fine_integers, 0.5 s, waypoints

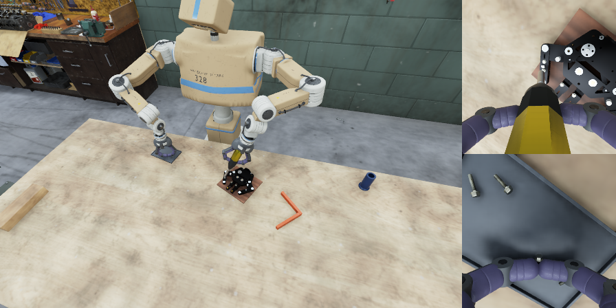R 359 -212 0, 0 0 -100, -38 93 0, 0, tips 0 -8 128, 0 6 129. L 431 193 153, 11 -39 -91, -24 88 -41, 28, tips 0 23 130, 0 -21 130. Base. Camera 1049 408 916, -64 -23 -73, -29 96 -5
35866,-21227,-32,6056,-30819,65,0,0,-800,12843,0,637,12886,43110,19312,15264,-4033,29922,-6374,2777,0,2327,13010,0,-2110,13012,0,0,0

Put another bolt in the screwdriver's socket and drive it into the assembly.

35866,-21227,568,6009,-30836,-104,0,0,-520,12729,0,151,12660,42825,18181,16664,-4035,29925,-6362,1317,0,790,12254,0,197,11633,1,-61,-1
